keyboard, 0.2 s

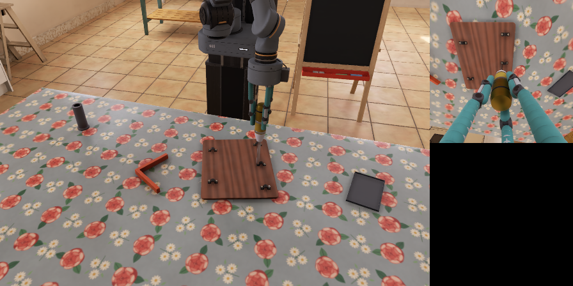R 140 583 880, -1 99 -12, 73 9 68, 36. Base. Camera 766, -1 60 80, 100 1 0

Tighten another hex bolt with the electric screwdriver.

> d2 f4 w10 k2 x36
